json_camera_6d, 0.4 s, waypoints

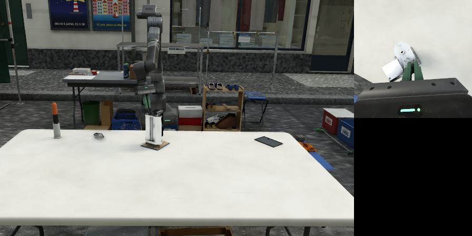R -170 -67 1861, 19 98 -2, -84 15 -53, 6. Base. Camera 1518, 2 -95 -31
{"arm": {"position": [-0.170, -0.067, 1.861], "rotation": [0.515, -0.118, -0.849, -0.836, 0.152, -0.528], "gripper": 0.006}, "base": [0.000, 0.000, 0.000]}

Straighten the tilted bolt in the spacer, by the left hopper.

{"arm": {"position": [-0.165, -0.067, 1.853], "rotation": [0.477, 0.137, -0.868, -0.877, 0.135, -0.461], "gripper": 0.004}, "base": [0.000, 0.000, 0.000]}
